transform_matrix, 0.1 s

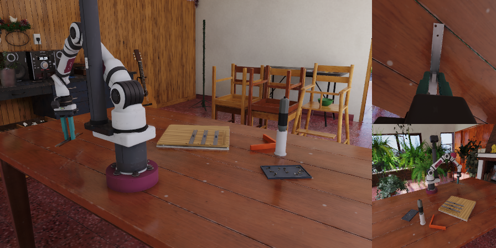R 37 436 54, -1 -8 -100, 52 -85 7, 17. Camera -596 -710 457, 75 60 -28, 63 -78 -1
matrix: 0.853 0.521 -0.011 0.037 0.519 -0.851 -0.083 0.436 -0.053 0.065 -0.996 0.054; gripper: 0.017

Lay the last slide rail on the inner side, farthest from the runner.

matrix: 0.951 0.307 -0.015 0.067 0.304 -0.946 -0.109 0.413 -0.048 0.099 -0.994 0.055; gripper: 0.012
